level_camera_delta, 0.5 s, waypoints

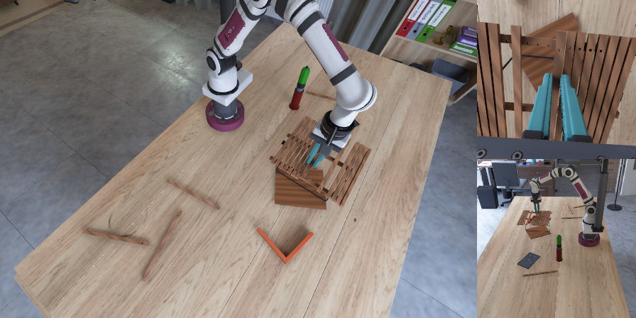R 222 534 300, -4 100 -5, -80 0 59, 10. Camera 725, 0 87 50, 100 0 0

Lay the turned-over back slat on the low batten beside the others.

R500506499500500500497
